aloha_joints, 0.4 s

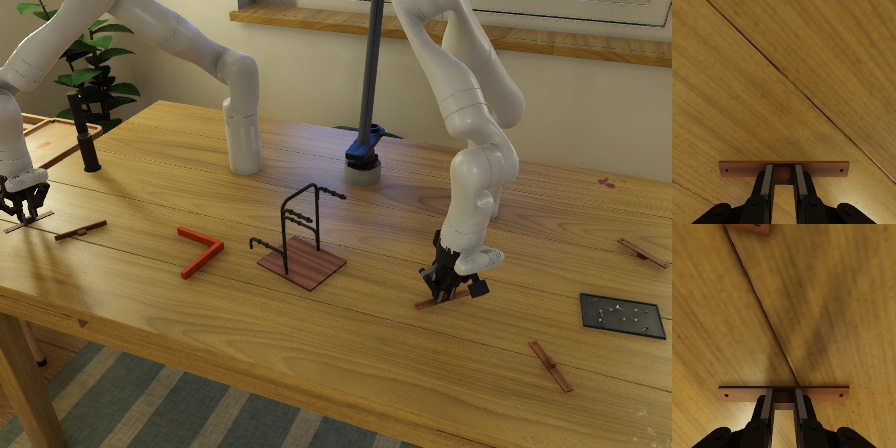R joints -25 52 14 83 4 44 98, 500 -696 30, -9 -22 -97, 93 -38 0, 17. L joints 24 45 45 107 -43 58 1, 455 325 60, -15 -14 -98, 69 -73 0, 17. Camera 1344 449 814, -77 -30 -57, -36 93 -1
[0.414, 0.781, 0.782, 1.875, -0.756, 1.017, 0.021, 0.19, -0.433, 0.903, 0.242, 1.448, 0.065, 0.761, 1.716, 0.19]

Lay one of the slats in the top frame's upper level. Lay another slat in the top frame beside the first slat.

[0.581, 0.651, 0.870, 1.848, -0.670, 1.139, -0.231, 0.00, -0.434, 0.905, 0.242, 1.449, 0.065, 0.760, 1.716, 0.00]
